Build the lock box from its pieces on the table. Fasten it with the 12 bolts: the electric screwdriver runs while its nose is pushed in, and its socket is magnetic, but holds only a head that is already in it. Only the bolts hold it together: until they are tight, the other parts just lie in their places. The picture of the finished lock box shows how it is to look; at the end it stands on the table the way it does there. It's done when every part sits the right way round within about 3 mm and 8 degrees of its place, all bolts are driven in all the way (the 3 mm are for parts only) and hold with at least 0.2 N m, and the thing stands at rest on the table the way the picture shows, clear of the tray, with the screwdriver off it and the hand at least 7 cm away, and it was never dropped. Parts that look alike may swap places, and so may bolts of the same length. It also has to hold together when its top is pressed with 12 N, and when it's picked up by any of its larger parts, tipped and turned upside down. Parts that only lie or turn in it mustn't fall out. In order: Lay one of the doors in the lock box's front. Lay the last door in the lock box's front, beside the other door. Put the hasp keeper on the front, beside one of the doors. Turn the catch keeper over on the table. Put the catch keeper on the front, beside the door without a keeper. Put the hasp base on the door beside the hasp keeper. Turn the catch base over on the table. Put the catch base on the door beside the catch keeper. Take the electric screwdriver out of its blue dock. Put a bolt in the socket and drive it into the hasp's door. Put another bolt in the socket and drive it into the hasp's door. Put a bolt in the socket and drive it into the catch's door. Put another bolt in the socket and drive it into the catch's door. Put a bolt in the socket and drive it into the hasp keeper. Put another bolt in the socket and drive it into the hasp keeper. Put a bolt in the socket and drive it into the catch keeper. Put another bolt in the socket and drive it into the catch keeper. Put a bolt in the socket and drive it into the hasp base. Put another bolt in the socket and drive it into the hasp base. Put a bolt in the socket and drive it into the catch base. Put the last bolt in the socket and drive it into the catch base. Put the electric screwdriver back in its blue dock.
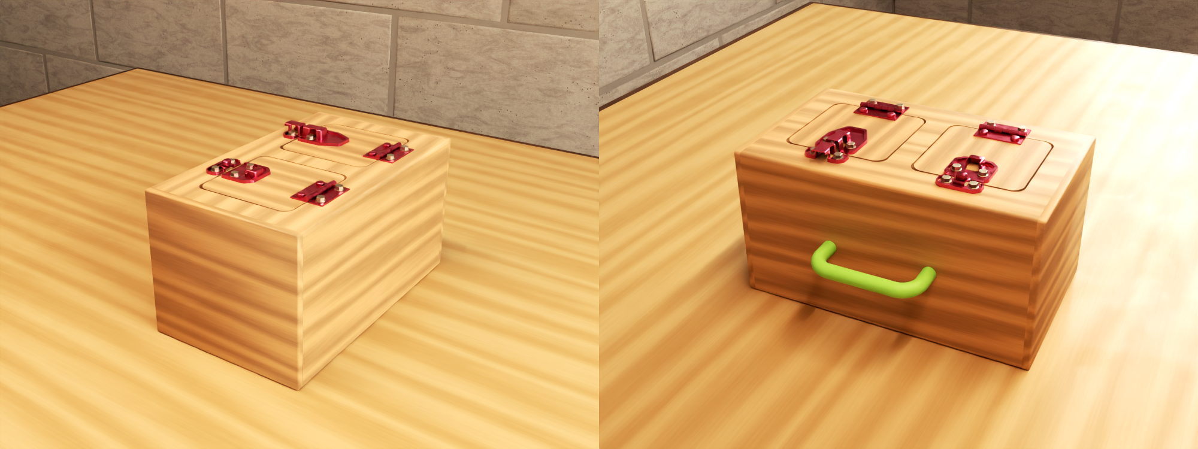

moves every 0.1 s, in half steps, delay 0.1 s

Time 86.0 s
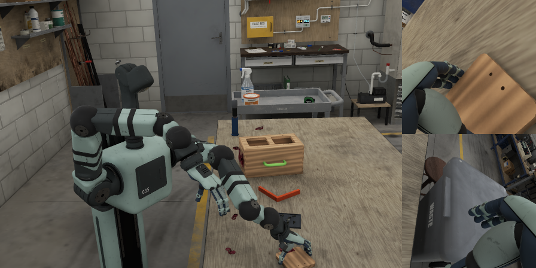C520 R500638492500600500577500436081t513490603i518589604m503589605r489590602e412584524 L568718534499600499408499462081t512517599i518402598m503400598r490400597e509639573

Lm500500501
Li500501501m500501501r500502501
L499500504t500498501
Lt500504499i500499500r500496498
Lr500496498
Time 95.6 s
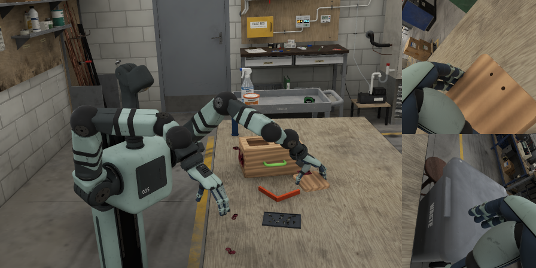C520 R500638492500600500577500436081t513490603i518589604m503589605r489590602e412584524 L592669587497600508404499472081t513514601i518406602m503406602r490406600e517598617

L512504610504504501500
L509500609503504501500
L508498607503504501500
L508496607504504501500e500500576
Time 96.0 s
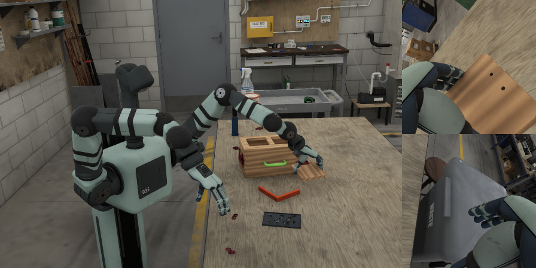C520 R500638492500600500577500436081t513490603i518589604m503589605r489590602e412584524 L595669610497599510403499476081t513514601i518406602m503406602r490406600e517595634

L509496609504504501500i499514504m500502501r500504501
L508496605504504499500
L508496605504504499500r500503501
L510494604503506501500
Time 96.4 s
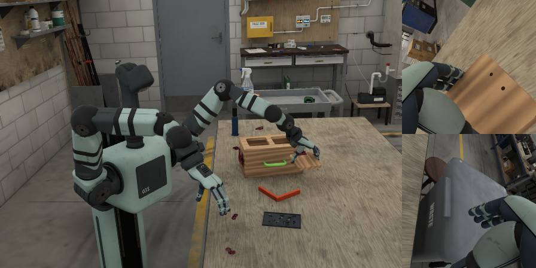C520 R500638492500600500577500436081t513490603i518589604m503589605r489590602e412583524 L597669633497599513402500479081t513514601i518407602m503406602r490406600e515596650

L510494606503506501500m500502500
L510494606504504499500
L510494606504504499500
L508496607504504499500e492502520
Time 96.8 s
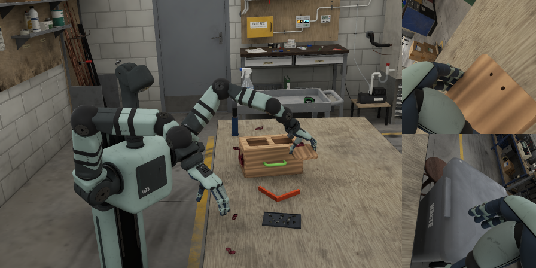C520 R500638492500600500577500436081t513490603i518589604m503589605r489590602e412583524 L600669656497599515402500482081t513514601i518407602m503406602r490406600e513599661

L507498608504504499500e494496502
L509496609504504499500e502504506
L507496608504504501500e507514515
L498500606504504501500e507512515
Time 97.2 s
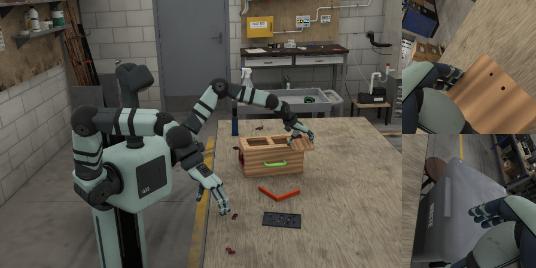C520 R500638492500600500577500436081t513490603i518589604m503589605r489590602e412583524 L603669679498598518401500486081t513514601i518407602m503406602r490406600e512599664

L486500602504504499500e502508512
L474500597504504499500e497504509
L463502592502504499500t498487503e497504509
L454506589502504499500r500504501
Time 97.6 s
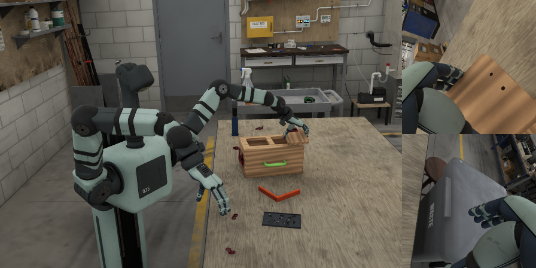C520 R500638492500600500577500436081t513490603i518589604m503589605r489590602e412583524 L600670701498598521401500489081t513514601i518407602m503406602r490406600e512600666

L453508579502504499500
L460512564t499487503
L470512544502502499500r500503501e508510504
L482510523
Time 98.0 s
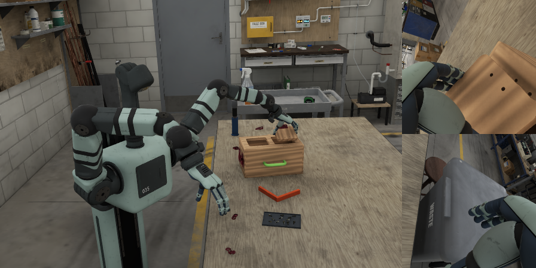C520 R500637493500600500577500436081t513490603i518589604m503589605r489590602e412583524 L592672715498598522400500491081t512514601i518407602m503406602r490407600e511601669

L492506509
hold
L496500501
hold
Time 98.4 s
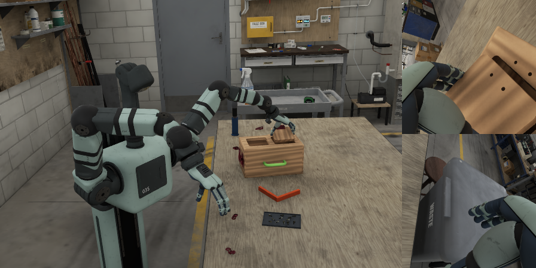C520 R500638492500600500577500436081t513490603i518589604m503589605r489590602e412583524 L591674719499597522400500492081t512514601i518407602m503406602r490406600e511602669

Lt500487503m500501500
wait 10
Lt499488503
hold
hold
Lt499487503
hold
hold
Lr501504502
hold
hold
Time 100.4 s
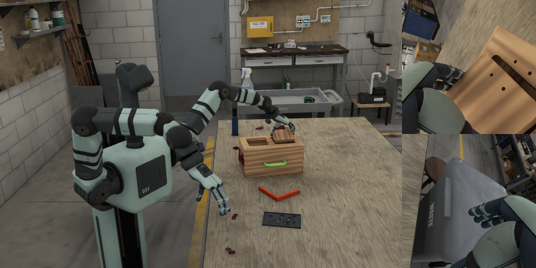C520 R500638492500600500577500436081t513490603i518589604m503589605r489590602e412583524 L591674719499597522400500492081t512515601i518407602m503406602r490406600e511602669

Lr500505502
Li500514504r500506502
hold
hold
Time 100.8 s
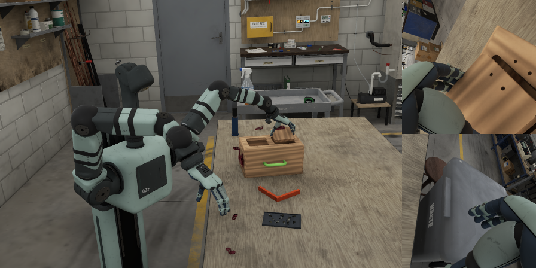C520 R500638492500600500577500436081t513490603i518589604m503589605r489590602e412583524 L591674719499597522400500492081t512515601i518407602m503406602r490407601e511602669

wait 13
Li499514504
hold
L497498499e509504495
L499500498497500499500
L499502498496500499500
L499504498494500500500e510510505
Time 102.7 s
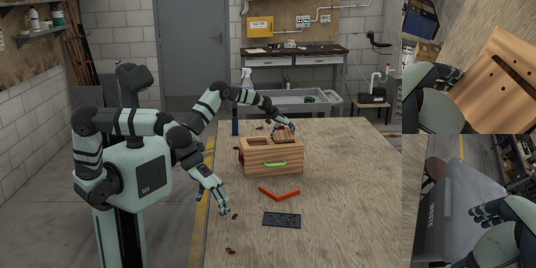C520 R500638492500600500577500436081t513490603i518589604m503589605r489590602e412584524 L591674719499598521400501492081t512515601i517407602m503406602r490407601e512603669

L500506500494500500500
L500508500e511512501
L497508499497500499500
L496506499e511506496
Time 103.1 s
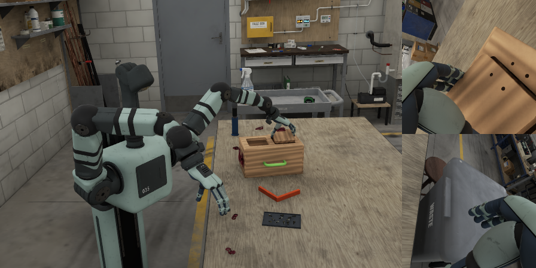C520 R500638492500600500577500436081t513490603i518589604m503589605r489590602e412583524 L591676718498598518400500492081t512515601i517407602m503406602r490407601e514605670

L496504499
hold
Le507506496
hold
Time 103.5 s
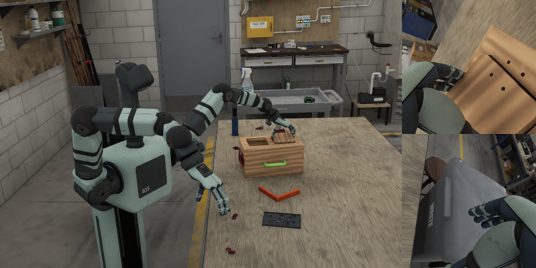C520 R500638492500600500577500436081t513490603i518589604m503589605r489590602e412583524 L591678718499598517400500492081t512515601i517407602m503406602r490407601e515605669

hold
hold
L496498499
hold
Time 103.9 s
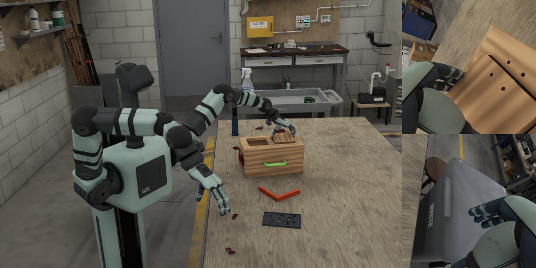C520 R500638492500600500577500436081t513490603i518589604m503589605r489590602e412583524 L591678718499598517400500492081t512515601i517407602m503406602r490407601e516606668

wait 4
Lr500505502
hold
hold
Lr501506502
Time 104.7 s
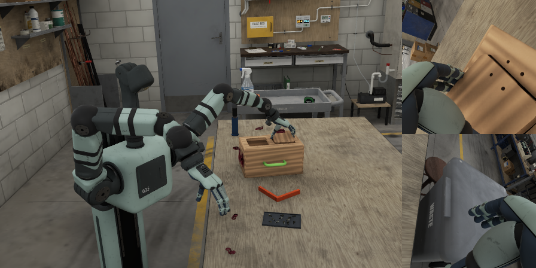C520 R500638492500600500577500436081t513490603i518589604m503589605r489590602e412583524 L591678718499598517400500492081t512515601i517407602m503406602r489407601e516606668

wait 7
Lt498487503
hold
Li500514503
hold
hold
Li500513504
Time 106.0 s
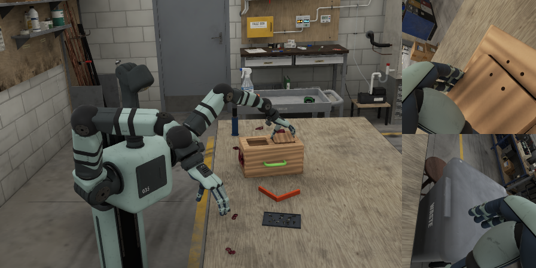C520 R500638492500600500577500436081t513490603i518589604m503589605r489590602e412583524 L591678718499598517400500492081t512515601i518408602m503406602r490407601e516606668

hold
L497498499r500505502
L499498496502502499500
L498500494504502501500t499486503
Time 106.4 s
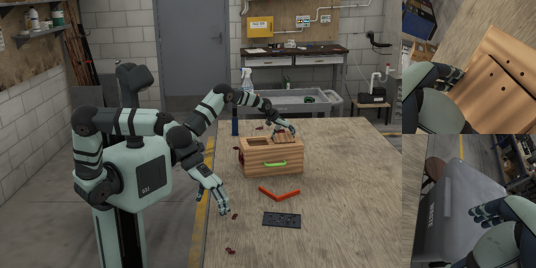C520 R500638492500600500577500436081t513490603i518589604m503589605r489590602e412583524 L591678718499598518400500492081t512515601i518407602m503406602r490407601e516606668

L496500495r500506502
L497500497
L497502499
L497502499
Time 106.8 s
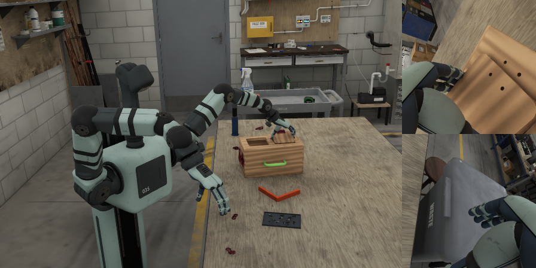C520 R500638492500600500577500436081t513490603i518589604m503589605r489590602e412583524 L591678718499598519400500492081t512515601i518407602m503406602r490407601e516605667

L497502499
L497502497
hold
L497500499
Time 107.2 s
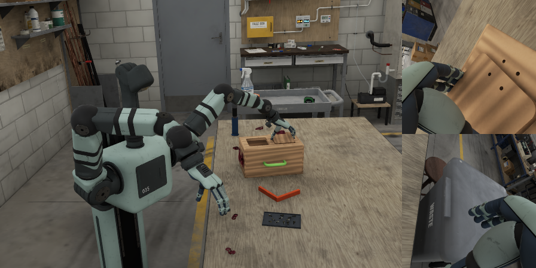C520 R500638492500600500577500436081t513490603i518589604m503589605r489590602e412583524 L591679718499598519400500492081t512514601i517407602m503406602r489407601e516606667

L497500499
L497500499i500514504
L497500499t500486503
hold
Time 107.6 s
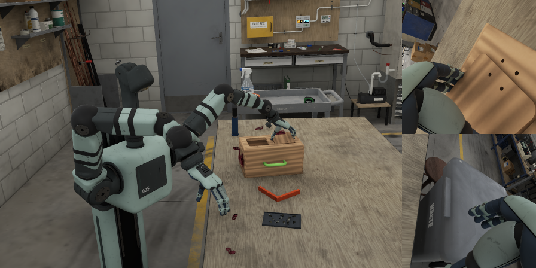C520 R500638492500600500577500436081t513490603i518589604m503589605r489590602e412583524 L591679718499598519400500492081t512514601i517407602m503406602r489407601e516606667

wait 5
Lr501505501
hold
hold
hold
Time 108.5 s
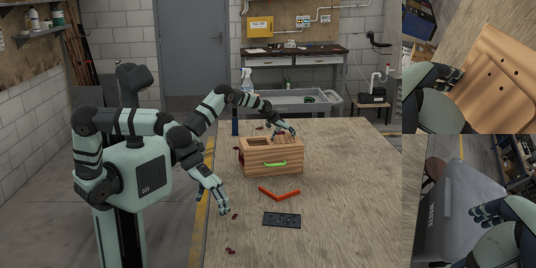C520 R500638492500600500577500436081t513490603i518589604m503589605r489590602e412583524 L591680718499598519400500493081t512514601i517407602m503406602r489407601e517606667

Lr501504501
Li501515504
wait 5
Lr500504501
hold
hold
hold
Lt501486503r501503501
hold
hold
hold
Lt500486503
hold
hold
Lt500487503i500513503
L497498497t500491502i500510503r500503501
L497500497t500493502i500508502m500501500e508504493
Lt500497501i500504501m500501500r500501500
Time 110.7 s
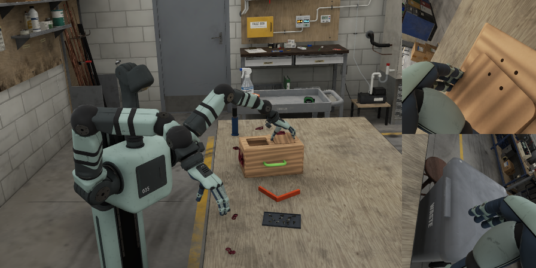C520 R500638492500600500577500436081t513490603i518589604m503589605r489590602e412583524 L591680718499598519400500492081t512514601i517407601m503406602r489406601e516606667

Lt500501500i501500500m500499500r501500500
Lr500499500
L497498497
Lt501499499i500501500m500500499
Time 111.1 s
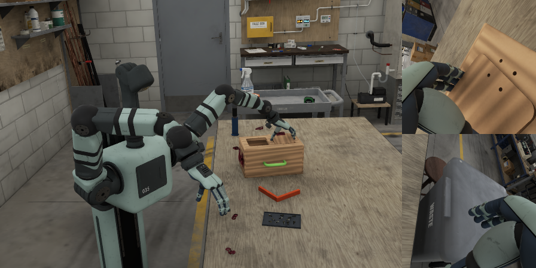C520 R500638492500600500577500436081t513490603i518589604m503589605r489590602e412583524 L591680718499598519400500493081t512516601i518405601m503405602r490405600e517606666

Lt501501499i500499499m500499499r500499499
Li500498499m501500500
Lt500502499m500499500r500498498
Lt500502499
hold
Lt497503499i500498499m500498499r500498499
